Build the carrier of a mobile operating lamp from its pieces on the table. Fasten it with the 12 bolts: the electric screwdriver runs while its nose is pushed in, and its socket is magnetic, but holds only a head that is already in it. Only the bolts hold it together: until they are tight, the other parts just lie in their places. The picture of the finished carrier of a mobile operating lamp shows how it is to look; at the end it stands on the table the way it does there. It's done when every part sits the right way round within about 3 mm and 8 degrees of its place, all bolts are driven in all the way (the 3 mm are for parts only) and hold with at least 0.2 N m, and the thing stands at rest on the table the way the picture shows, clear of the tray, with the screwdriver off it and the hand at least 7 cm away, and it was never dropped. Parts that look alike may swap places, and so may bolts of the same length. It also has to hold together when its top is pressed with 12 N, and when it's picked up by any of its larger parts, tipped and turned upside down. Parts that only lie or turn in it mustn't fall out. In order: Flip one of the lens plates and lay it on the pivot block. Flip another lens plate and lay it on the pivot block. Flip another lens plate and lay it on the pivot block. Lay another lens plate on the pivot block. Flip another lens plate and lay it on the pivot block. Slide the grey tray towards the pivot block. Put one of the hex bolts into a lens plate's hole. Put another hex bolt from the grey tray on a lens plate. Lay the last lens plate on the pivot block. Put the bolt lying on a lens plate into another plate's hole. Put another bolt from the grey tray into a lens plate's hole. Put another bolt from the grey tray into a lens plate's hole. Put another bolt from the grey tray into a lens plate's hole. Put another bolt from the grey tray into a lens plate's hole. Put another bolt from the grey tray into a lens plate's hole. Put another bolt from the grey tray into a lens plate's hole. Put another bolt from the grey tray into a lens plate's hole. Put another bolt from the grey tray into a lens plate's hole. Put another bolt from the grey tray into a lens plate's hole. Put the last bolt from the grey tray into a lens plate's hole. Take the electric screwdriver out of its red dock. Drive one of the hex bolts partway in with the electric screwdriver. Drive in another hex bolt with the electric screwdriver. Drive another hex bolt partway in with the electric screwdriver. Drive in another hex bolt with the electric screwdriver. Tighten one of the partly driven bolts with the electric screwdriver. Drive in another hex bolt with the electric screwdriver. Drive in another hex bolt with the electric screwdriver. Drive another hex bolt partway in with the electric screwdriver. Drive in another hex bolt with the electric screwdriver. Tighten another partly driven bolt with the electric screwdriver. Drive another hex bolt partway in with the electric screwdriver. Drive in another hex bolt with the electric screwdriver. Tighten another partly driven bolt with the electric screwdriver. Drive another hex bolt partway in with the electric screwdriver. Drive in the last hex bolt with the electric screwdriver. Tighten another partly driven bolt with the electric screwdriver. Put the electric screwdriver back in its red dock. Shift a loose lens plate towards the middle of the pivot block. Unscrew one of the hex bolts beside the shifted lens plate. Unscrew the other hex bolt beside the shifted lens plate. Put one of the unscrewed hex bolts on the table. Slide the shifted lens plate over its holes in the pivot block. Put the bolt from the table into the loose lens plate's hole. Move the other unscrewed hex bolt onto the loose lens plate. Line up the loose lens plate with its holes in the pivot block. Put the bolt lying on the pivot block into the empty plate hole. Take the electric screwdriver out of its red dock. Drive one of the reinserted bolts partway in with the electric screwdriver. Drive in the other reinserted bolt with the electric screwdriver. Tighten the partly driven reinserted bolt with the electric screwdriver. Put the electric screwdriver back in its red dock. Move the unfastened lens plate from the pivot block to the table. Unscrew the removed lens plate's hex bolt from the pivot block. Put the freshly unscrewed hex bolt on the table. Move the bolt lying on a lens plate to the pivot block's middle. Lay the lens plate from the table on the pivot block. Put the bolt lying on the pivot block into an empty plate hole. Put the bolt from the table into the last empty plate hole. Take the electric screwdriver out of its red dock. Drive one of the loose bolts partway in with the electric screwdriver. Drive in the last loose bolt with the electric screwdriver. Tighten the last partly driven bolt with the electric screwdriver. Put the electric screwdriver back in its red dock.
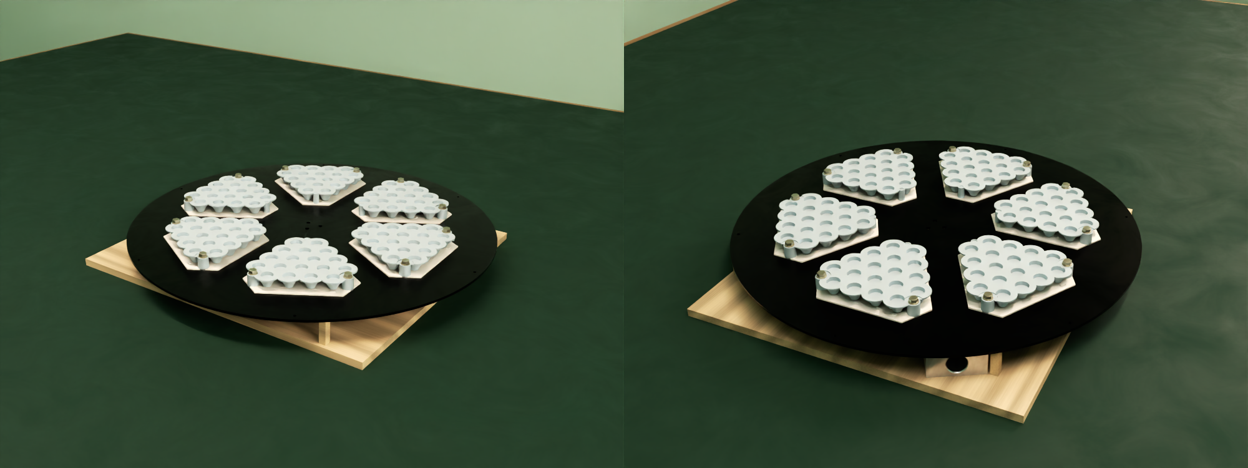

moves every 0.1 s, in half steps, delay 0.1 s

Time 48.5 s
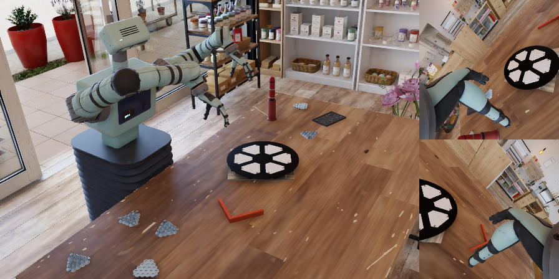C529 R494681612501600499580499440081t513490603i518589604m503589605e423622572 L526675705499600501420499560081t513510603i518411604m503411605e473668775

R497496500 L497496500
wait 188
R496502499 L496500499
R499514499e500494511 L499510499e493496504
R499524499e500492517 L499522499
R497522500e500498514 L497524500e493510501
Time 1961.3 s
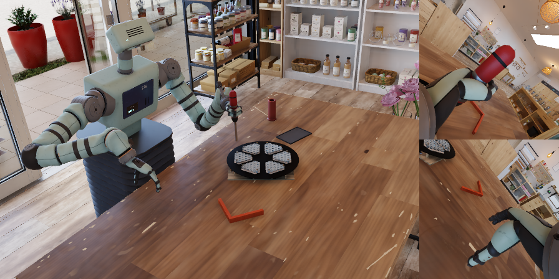C529 R429719566502600501589499454081t513489603i518587605m503589605e333683572 L507685623453502412412492547000t530447587i517470559m505470558e477735720

hold
hold
hold
hold
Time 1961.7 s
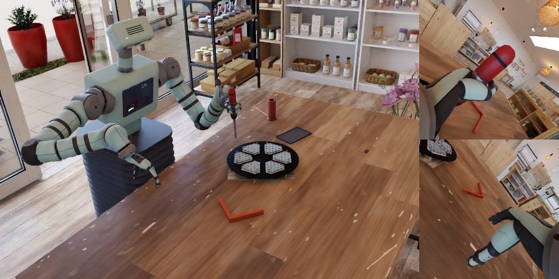C529 R428717569502600499589498454081t513489603i518587605m503589605e334683572 L507684627453501412412493547000t530447587i517470559m505470558e477735720

hold
hold
hold
hold
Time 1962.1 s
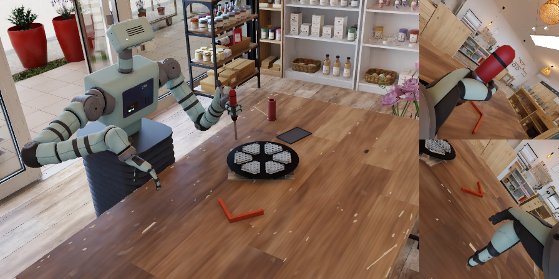C529 R428717568502600499589498454081t513489603i518587605m503589605e333683572 L507684626453501412412493547000t530447587i517470559m505470558e477735720

hold
hold
hold
hold
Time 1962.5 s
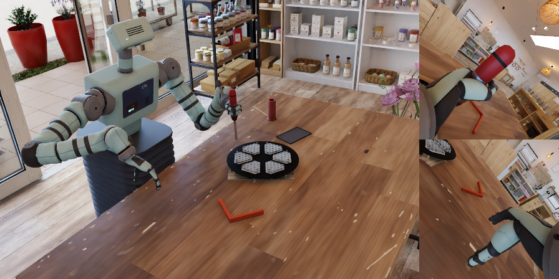C529 R428717568502600500589498454081t513489603i518587605m503589605e333683572 L507684626453501412412493547000t530447587i517470559m505470558e477735720

hold
hold
Lm500492491
hold
hold
hold
Lt499498499
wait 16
Li501492488
hold
Lm501492491
hold
Lt499497498
hold
hold
hold
Lt498496498
Lt498496497i502492488
hold
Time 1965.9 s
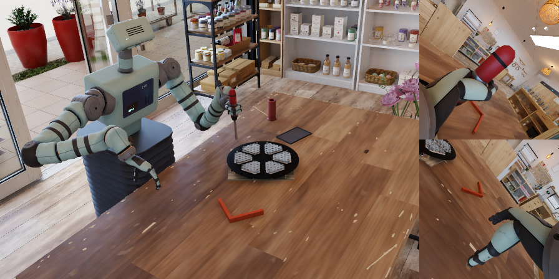C529 R428717568502600500589498454081t513489603i518587605m503589605e333683572 L507684626453501412412493547000t530447586i517470559m505470558e477735720

hold
Lt499497499
Lt500499500
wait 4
R500496503
R510492510500498500500 L504504496500504500500t498497498
R524484519500494500500 L514516486500510500500
R544476530500488500500 L526532472501518499500
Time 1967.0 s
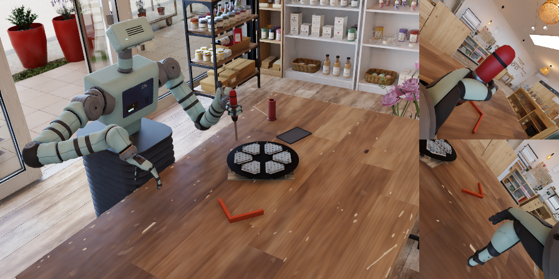C529 R431716570502600500590498456081t513489603i518587605m503589605e337683571 L508686624450500413414493550000t529446586i517470559m505470558e478734720

R563470539500482500500 L536544457501524499500t499498499m500492491
R573470543500480500500 L546548452501526499500
R577470545500482500500e596522481 L549550452500524500500e532466461
R577470547500482500500 L546548458500522500500
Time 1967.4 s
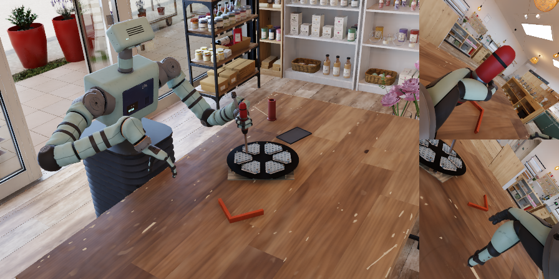C529 R446710579501600500595499468081t513489603i518587605m503589605e355686566 L517697613434500425425493566000t529447586i517470559m505470557e486728715

R576470549500480497500 L537544464501522499500
R577472550500480497500 L521530476501516499500
R579476552499480499500 L507514490
R577474553500480500500e600508514 L500504500
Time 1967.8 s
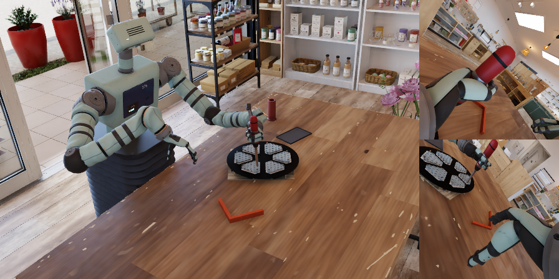C529 R464705589501600499599499483081t513489603i518587605m503589605e377687566 L522705607426500433433493574000t529447586i517470559m505470557e489722708

R574470550501482499500 L497498503501500499500
R560474542500486497500
R541482527500490497500
R520490514500494497500
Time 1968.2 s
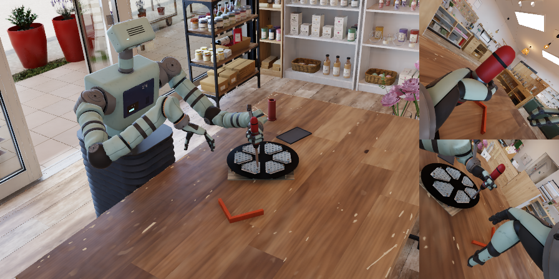C529 R477700598501600500600499495081t513489603i518587605m503589605e393686569 L522706608425501433433493574000t529447586i517470559m505470557e489722708

hold
R499496501
hold
hold
hold
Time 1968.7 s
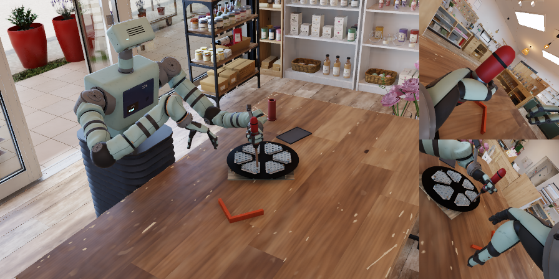C529 R478700598502600500600498495081t513489603i518587605m503589605e394686569 L522705607426501433433493574000t529447586i517470559m505470557e489722708

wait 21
Li501492487
hold
hold
hold
hold
hold
hold
hold
Lt499497499i502492488
Lt499497498
hold
Lt499498499m501491492
hold
hold
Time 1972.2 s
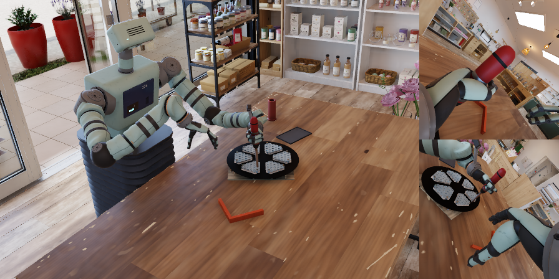C529 R478700598502600500600498496081t513489603i518587605m503589605e394686569 L522705607426501433433493574000t529447586i517470559m505470558e489722708

hold
hold
Lm500492491
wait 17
Lm500492490
hold
hold
hold
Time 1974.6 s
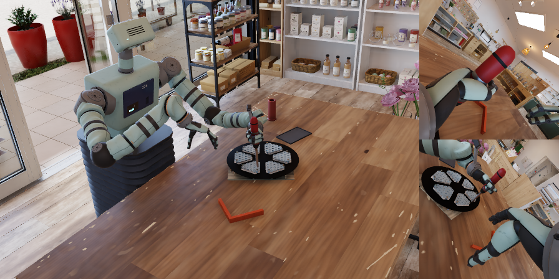C529 R478700598502600500600498496081t513489603i518587605m503589605e394686569 L522705607426501433433493574000t529447586i517470559m505470557e489722708

hold
hold
Lm501492491
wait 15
Lm500491492
hold
hold
hold
Lm500492491
hold
hold
hold
hold
hold
hold
hold
hold
hold
Lm501492491
hold
hold
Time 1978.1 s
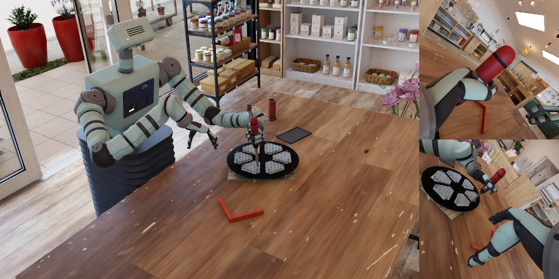C529 R478700598502600500600498495081t513489603i518587605m503589605e394686569 L522705607426501433433493574000t529447586i517470559m504470557e489722708

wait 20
Lm500492491
hold
hold
hold
hold
hold
hold
hold
hold
hold
hold
hold
Lm500492490
hold
hold
hold
hold
Lm501492491
hold
hold
L500496503
L501496504500498500500
L503496506499496501500
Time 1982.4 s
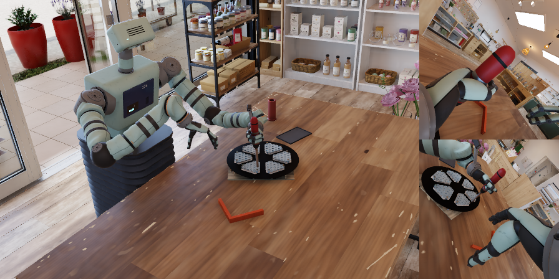C529 R478700598502600500600498496081t513489603i518587605m503589605e394686569 L523706608426500433433493574000t529447586i517470559m505470557e489722708

L504496507497494503500
L504496507496492504500
L504496507497492506500
L503494506499492504500
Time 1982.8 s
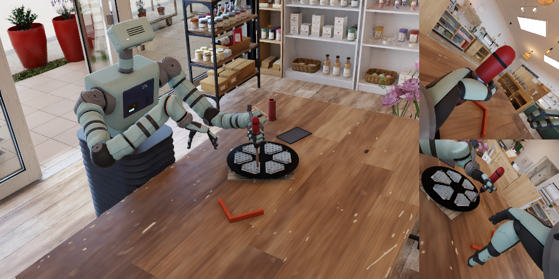C529 R478700598502600500600498496081t513489603i518587605m503589605e394686569 L524706609430496429429492570000t529447587i517470559m505470557e487724709

L501496504499494501500
L500498503499496501500
hold
hold
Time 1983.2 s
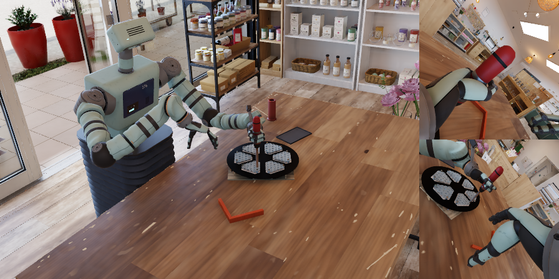C529 R478700598502600500600498495081t513489603i518587605m503589605e394686569 L525706609432494427427492568000t529447587i517470559m505470557e486725710

hold
Lm500491492
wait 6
Li501491489
hold
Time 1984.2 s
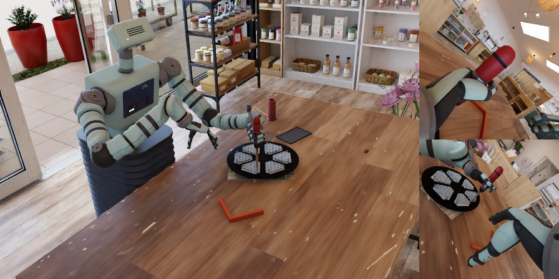C529 R478700598502600500600498495081t513489603i518587605m503589605e394686569 L525706609432494427427492568000t529447587i517470559m504470558e486725710

hold
Li502492488m501492491
hold
hold
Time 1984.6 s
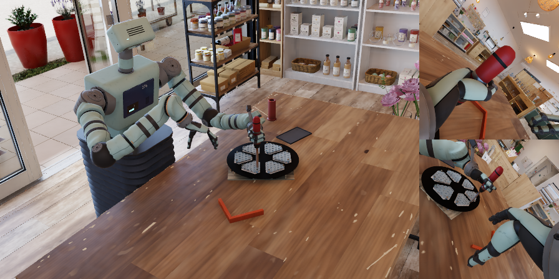C529 R478700598502600500600498496081t513489603i518587605m503589605e394686569 L525706609432494427427492568000t529447587i516470559m505470558e486725710

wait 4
Lm500492490
hold
hold
hold
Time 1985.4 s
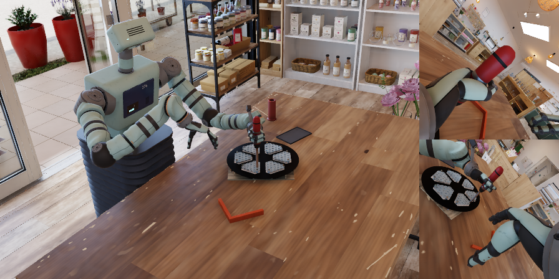C529 R478700598502600500600498496081t513489603i518587605m503589605e394686569 L525706609432494427427492568000t529447586i517470559m505470557e486725710

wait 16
Li502492487
hold
hold
Lm500492491
hold
hold
hold
hold
hold
Lm501492491
hold
hold
hold
hold
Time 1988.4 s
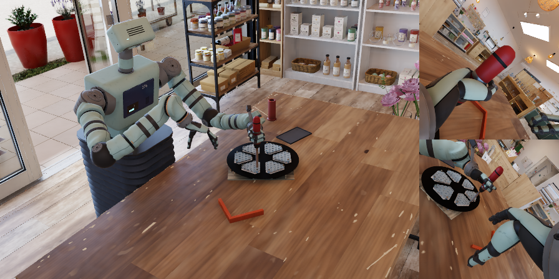C529 R478700598502600500600498496081t513489603i518587605m503589605e394686569 L525706609432494427427492568000t529447587i517470559m505470557e486725710

hold
Lm500491492
hold
Li501492488
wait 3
Li502492488m501492491
hold
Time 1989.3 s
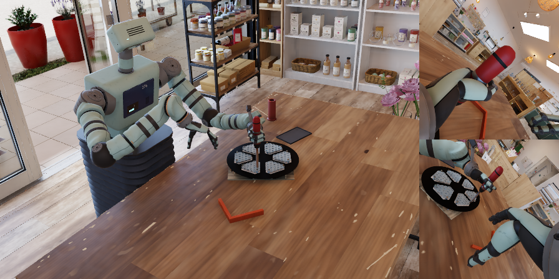C529 R478700598502600500600498495081t513489603i518587605m503589605e394686569 L525706609432494427427492568000t529447587i516470559m505470558e486725710

hold
hold
hold
hold
hold
Lm500492491
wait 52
L496500501
L496502501m501492490
L497504503
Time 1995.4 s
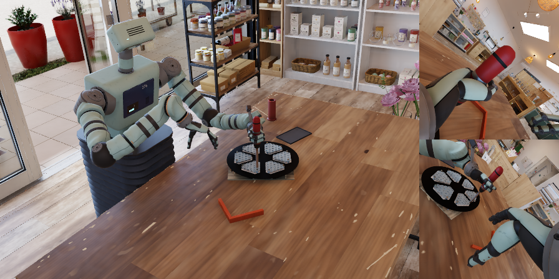C529 R478700598502600500600498496081t513489603i518587605m503589605e394686569 L525706609432494427427492568000t529447587i517470559m505470557e486726710

L497502503
L499500501
L499500501m500492491
hold
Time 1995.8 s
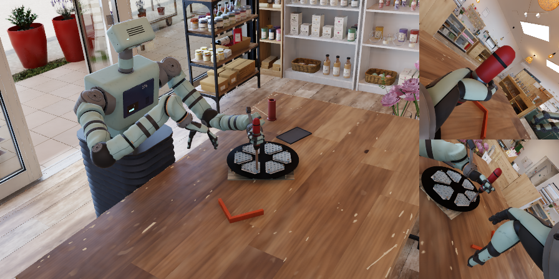C529 R478700598502600500600498496081t513489603i518587605m503589605e394686569 L525708609432494427427492568000t529447587i517470559m505470557e485726709

L497500503
L499496501
hold
hold
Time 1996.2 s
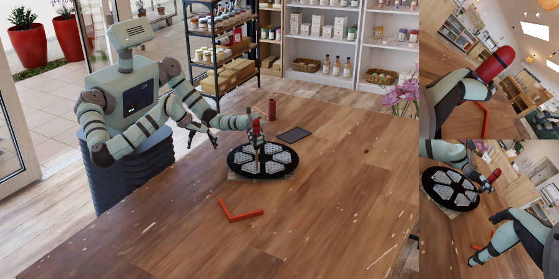C529 R478700599502600500600498495081t513489603i518587605m503589605e394686569 L524708609432494427427492568000t529447587i517470559m505470557e485726709

hold
hold
hold
hold
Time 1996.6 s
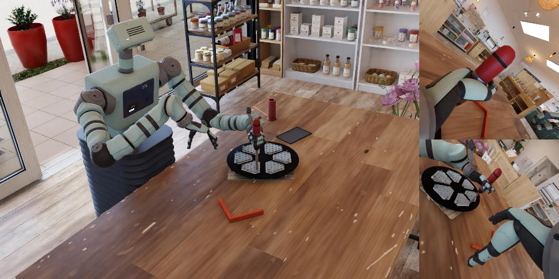C529 R478700598502600500600498496081t513489603i518587605m503589605e394686569 L525708609432494427427492568000t529447587i517470559m505470557e485726709

hold
hold
hold
hold
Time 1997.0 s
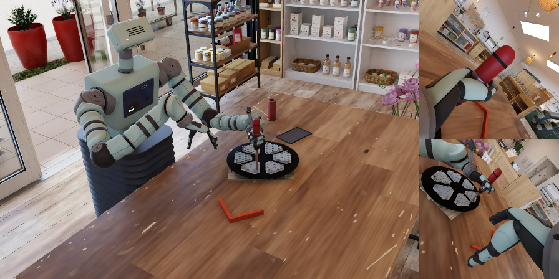C529 R478700598502600500600498495081t513489603i518587605m503589605e394686569 L525708609432494427427492568000t529447587i517470559m505470557e485726709

hold
Lm500491492
L497496503
hold
